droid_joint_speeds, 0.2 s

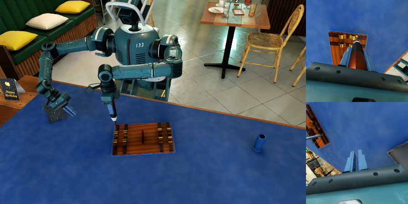R joints 88 60 -100 91 -54 65 10, 471 -224 812, -6 61 -79, 14 -78 -61, 9. L joints 104 18 -94 82 -77 93 -13, 493 49 932, 0 0 -100, -97 -24 0, 30. Torso joints 273. Base. Camera 1201 518 1663, -72 -26 -64, -32 95 -3

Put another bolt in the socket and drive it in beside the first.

[0.33, 0.14, -0.20, 0.10, -0.54, 0.30, 1.83, 0.91, 0.04, -0.01, -0.03, -0.03, 0.04, 0.00, -0.02, 1.00, -0.014, 0.000, 0.000, 0.00]
